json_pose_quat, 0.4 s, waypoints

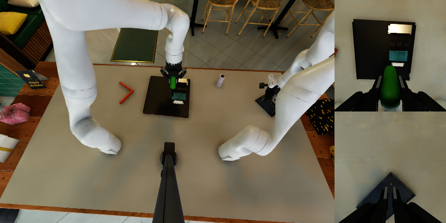R 411 -610 55, -1 0 -100, 98 -22 -1, 8. L 396 -3 218, 0 -2 -100, -2 -100 2, 31. Camera -98 3 805, 45 2 -89, 5 -100 0
{"right": {"position": [0.411, -0.610, 0.055], "rotation": [0.003, -0.780, -0.626, 0.001], "gripper": 0.008}, "left": {"position": [0.396, -0.003, 0.218], "rotation": [0.008, 1.000, -0.009, 0.000], "gripper": 0.031}}

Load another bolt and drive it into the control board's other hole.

{"right": {"position": [0.411, -0.615, 0.050], "rotation": [0.001, -0.780, -0.626, 0.001], "gripper": 0.010}, "left": {"position": [0.396, -0.003, 0.219], "gripper": 0.022}}
